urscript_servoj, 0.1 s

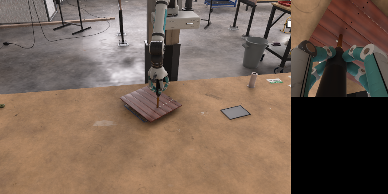R joints 18 58 77 3 47 147, 657 -177 168, -2 5 -100, -97 -23 1, 27, tips 0 -24 145, 18 -3 143, 9 16 144, -15 17 145, -25 -8 146. Torso joints 822. Base. Camera 1743 -397 864, -82 11 -56, 14 99 0
servoj([0.3057, 1.0150, 1.3522, 0.0523, 0.8155, 2.5582])
rq_move(211)
set_thumb([0.000, -0.024, 0.145])
set_index([0.018, -0.003, 0.143])
set_middle([0.009, 0.016, 0.144])
set_ring([-0.015, 0.017, 0.145])
set_little([-0.025, -0.008, 0.146])
set_torso([0.822])
set_base([0.000, 0.000, 0.0000])

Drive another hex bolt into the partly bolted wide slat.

servoj([0.3057, 1.0177, 1.3541, 0.0531, 0.8116, 2.5620])
rq_move(237)
set_thumb([0.000, -0.001, 0.132])
set_index([-0.003, 0.004, 0.128])
set_middle([-0.006, -0.004, 0.127])
set_ring([0.002, -0.009, 0.124])
set_little([0.012, -0.003, 0.122])
